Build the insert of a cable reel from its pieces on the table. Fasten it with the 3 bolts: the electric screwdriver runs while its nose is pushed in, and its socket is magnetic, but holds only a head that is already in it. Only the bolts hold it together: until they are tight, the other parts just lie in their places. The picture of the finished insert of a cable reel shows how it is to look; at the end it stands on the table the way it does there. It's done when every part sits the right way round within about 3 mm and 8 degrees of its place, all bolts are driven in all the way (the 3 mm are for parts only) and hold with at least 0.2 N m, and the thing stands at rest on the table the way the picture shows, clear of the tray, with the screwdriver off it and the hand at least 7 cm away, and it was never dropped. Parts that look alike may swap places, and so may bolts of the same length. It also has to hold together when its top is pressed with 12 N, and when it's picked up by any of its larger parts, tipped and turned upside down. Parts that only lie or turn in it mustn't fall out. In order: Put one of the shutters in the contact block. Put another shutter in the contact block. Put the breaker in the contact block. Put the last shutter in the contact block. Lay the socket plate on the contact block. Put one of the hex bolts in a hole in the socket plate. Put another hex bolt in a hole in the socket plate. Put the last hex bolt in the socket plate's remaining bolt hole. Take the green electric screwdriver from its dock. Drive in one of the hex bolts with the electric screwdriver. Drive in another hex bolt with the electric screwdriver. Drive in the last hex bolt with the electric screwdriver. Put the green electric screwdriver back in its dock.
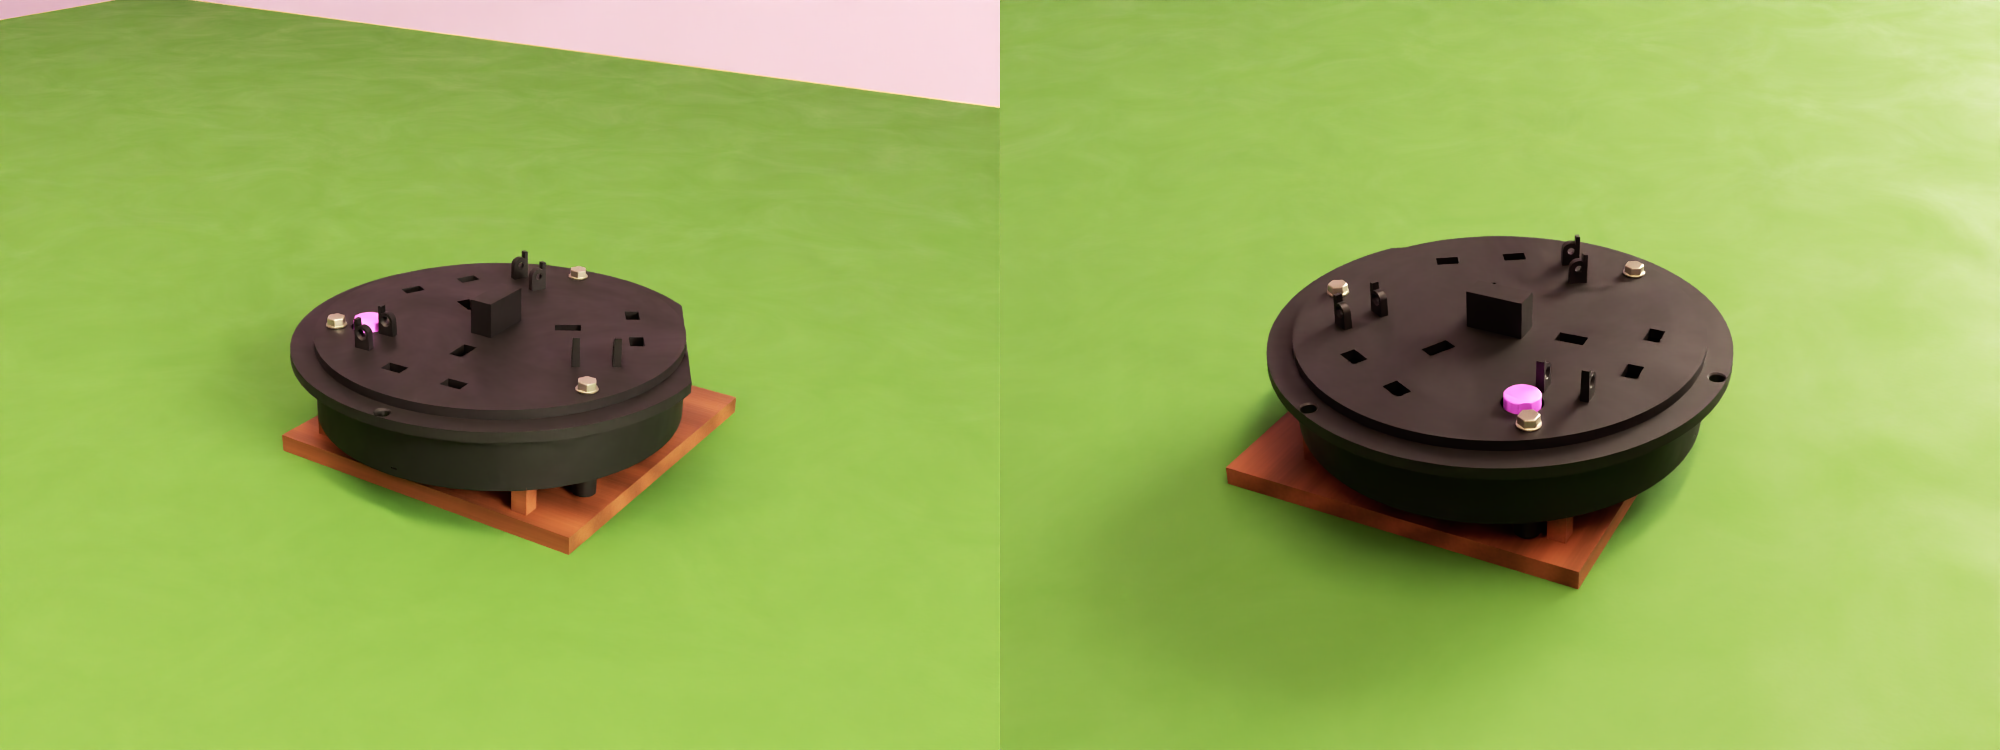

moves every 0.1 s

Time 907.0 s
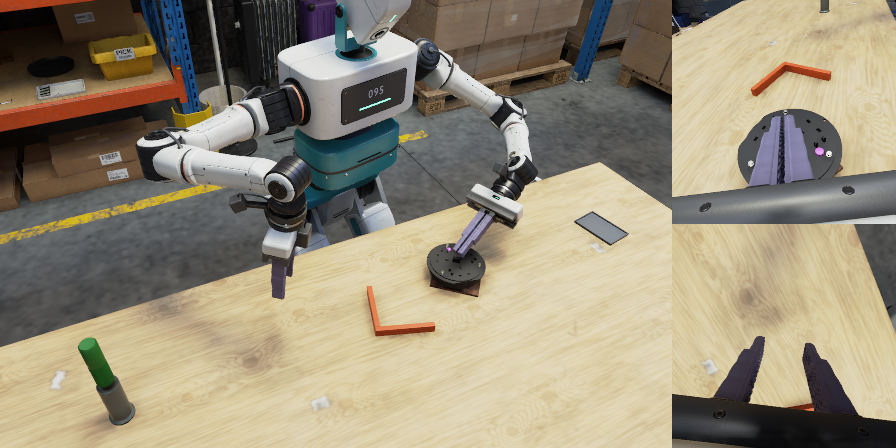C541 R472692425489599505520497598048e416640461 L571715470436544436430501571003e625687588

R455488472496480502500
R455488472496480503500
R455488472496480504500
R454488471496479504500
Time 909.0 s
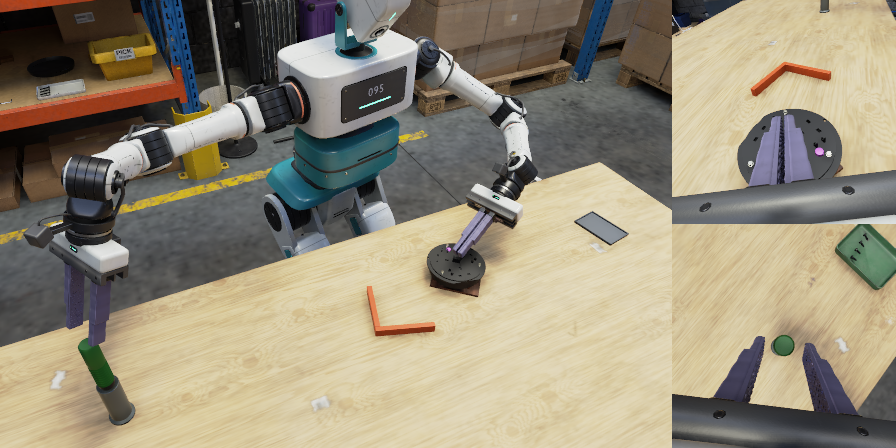C541 R397672381479593470419500558048e406642469 L571715470436544437430501571003e625687588

hold
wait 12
R500501500
R500507500
R499517499
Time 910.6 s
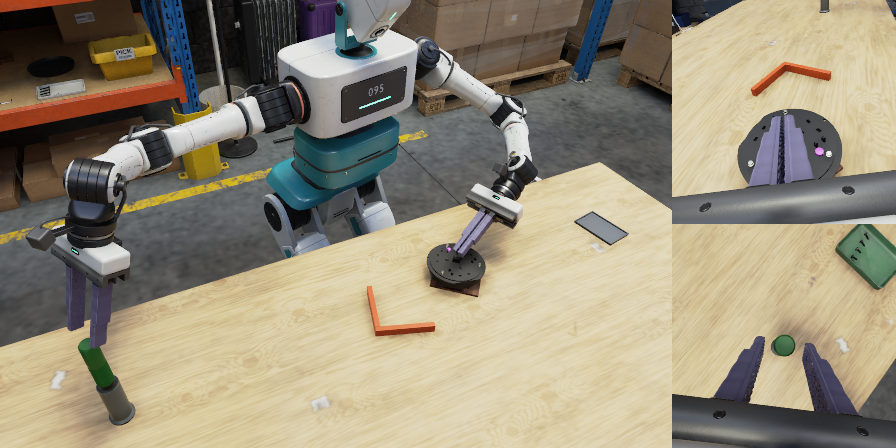C541 R397674380478593470419500558048e405642469 L571715470436544436430501571003e625687588

R498527499
R498535500
R498538499
R498539498
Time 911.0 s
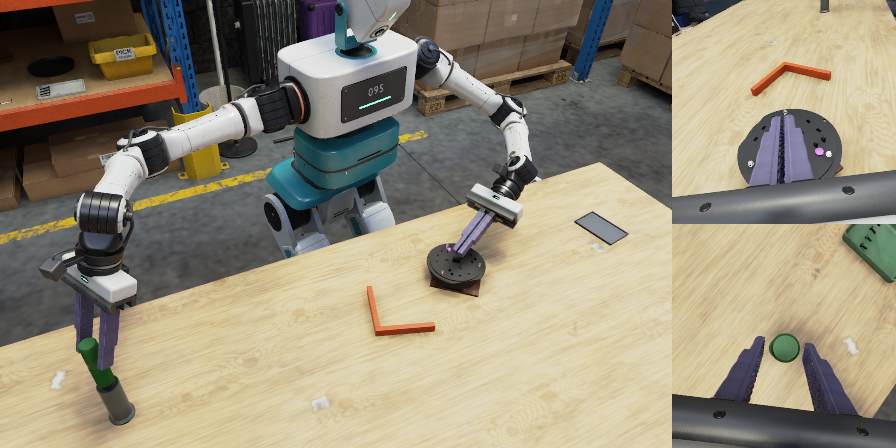C541 R396690380478593470419500558048e402646472 L571715470437544437430501571003e625687588

R497534496
R496528494499500500500
R496521494
R496515495
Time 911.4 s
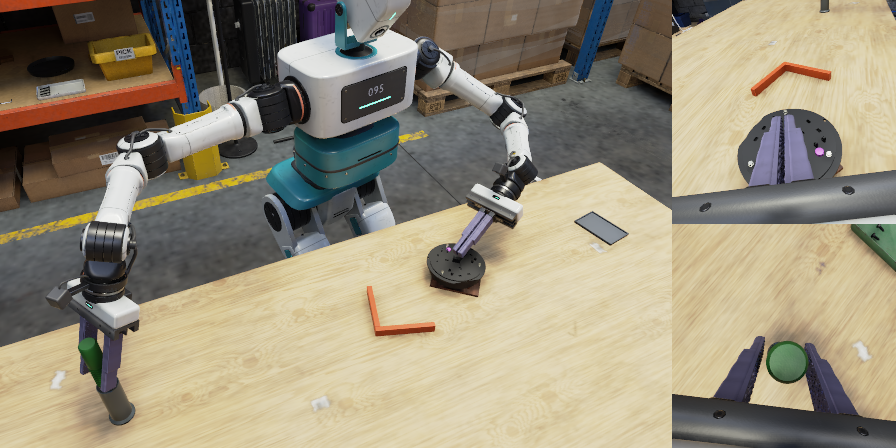C541 R394701378478593469419500559048e402647473 L571715470437544437430501571003e625687588

R498508497
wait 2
R500499500500500500460
R500500500500500500460
R500500500500500500460
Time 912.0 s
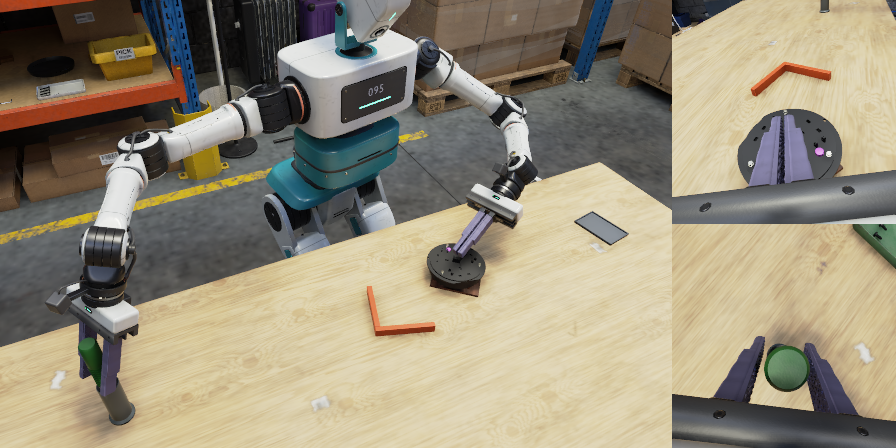C541 R394703377478593469419500558048e402647473 L571715470437544437430501571003e625687588

R500500500
hold
R500500500500500500468
hold
hold
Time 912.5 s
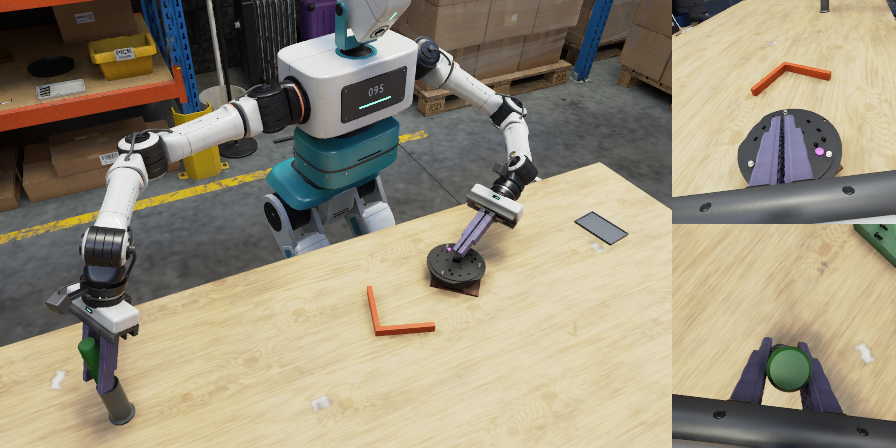C541 R394703377478593469419501559030e402647472 L571715470436544437430501571003e625687588

hold
hold
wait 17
R499498500
R499494501
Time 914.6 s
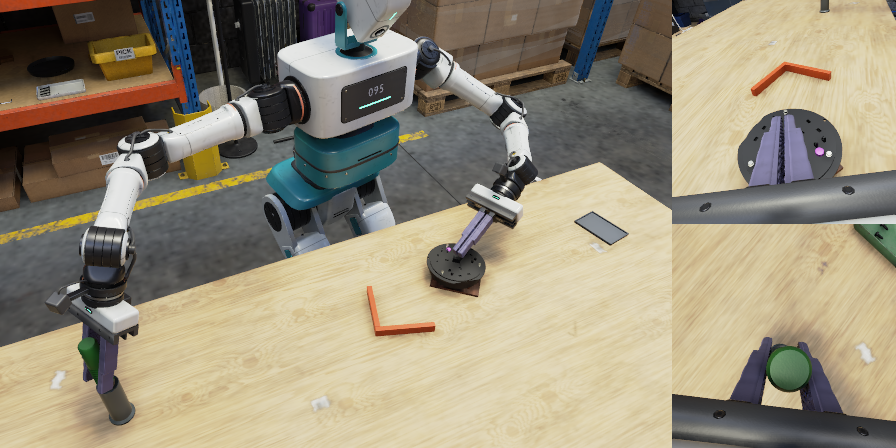C541 R394703377479593469419501559030e402647472 L571715470436544437430501571003e625687588

R499486501 L500500500
R500477500
R501471499
R501466500
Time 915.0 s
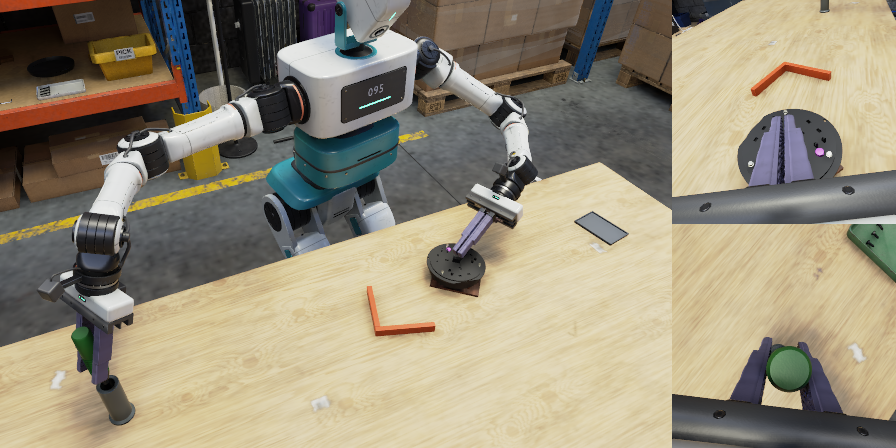C541 R394694377478593469419500559030e403646472 L571715470436544437430501571003e625687588

R500462501
R502461501500499500500
R507466504501498500500
R516474510502495501500
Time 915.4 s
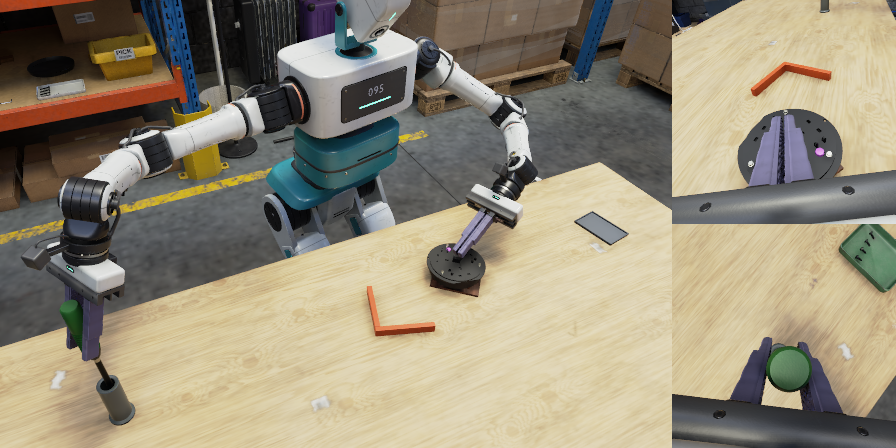C541 R395678378479593470418501557030e405643469 L571715470437544437430501571003e625687588

R525483516503492501500
R532492520503490500500
R538499523504488499500
R543503526505486499500
